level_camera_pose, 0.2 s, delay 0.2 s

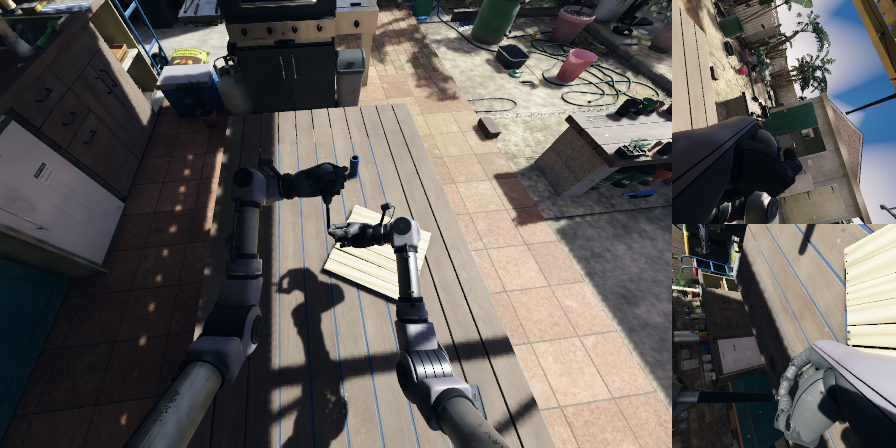R -26 619 325, -96 -15 -25, -27 77 58, 0, tips 16 42 108, 21 51 109, 5 44 66, -12 42 59, -28 39 53. L 25 427 359, 78 -32 -54, -61 -20 -77, 0, tips 36 -61 104, 21 -36 71, 5 -35 70, -10 -31 65, -26 -32 58. Base. Head 0 60. Camera 1588, 0 87 50, 100 0 0
R494655331404485475473577558000t500500500i500500500m500500500r500500500l500500500 L506607340578468446439480423000t500500500i500500500m500500500r500500500l500500500 B500500500 E500500

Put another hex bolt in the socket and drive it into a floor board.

R493654332404485475473577558000t501501500i500496497m500500499l500500499 Lt499497499i500492485m501491488r500487491l499491490
